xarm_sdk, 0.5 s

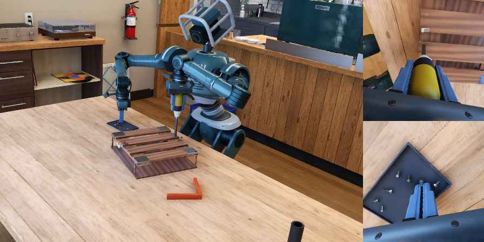R 352 -265 19, 1 0 -100, -50 -86 0, 2. L 339 145 217, -1 -1 -100, 92 -38 0, 35. Base. Camera 1506 1363 803, -65 -66 -36, -73 68 8
right.set_servo_cartesian([352.3, -264.5, 19.3, -179.8, -0.7, -30.3])
right.set_gripper_position(14)
left.set_servo_cartesian([338.6, 144.8, 216.9, -179.9, 0.5, 67.5])
left.set_gripper_position(271)
base.move(0.0, 0.0, 0.0)

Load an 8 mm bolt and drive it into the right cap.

right.set_servo_cartesian([361.2, -240.4, 57.3, -170.6, 1.3, -14.8])
right.set_gripper_position(0)
left.set_servo_cartesian([337.9, 144.5, 212.2, -179.8, 0.8, 67.5])
left.set_gripper_position(0)
base.move(0.1, 0.0, 0.0)
